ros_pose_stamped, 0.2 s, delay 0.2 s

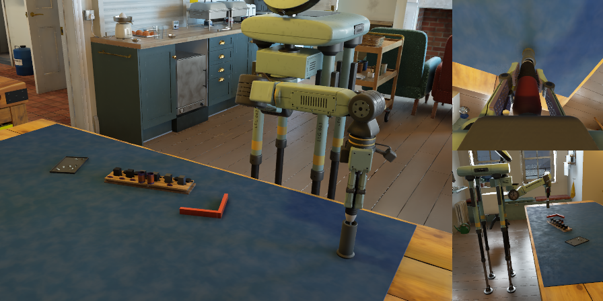R 642 427 175, 1 0 -100, -94 -35 -1, 30. Base. Camera 1690 680 707, -79 -49 -37, -53 85 2
pose: {position: {x: 0.6418, y: 0.4266, z: 0.1748}, orientation: {x: -0.821, y: 0.570, z: -0.002, w: 0.003}}
gripper: {position: 0.0301}
base: {forward: 0.0000, left: 0.0000, turn_left: 0.000}

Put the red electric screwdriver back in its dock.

pose: {position: {x: 0.6377, y: 0.4265, z: 0.1667}, orientation: {x: -0.821, y: 0.570, z: -0.002, w: 0.003}}
gripper: {position: 0.0007}
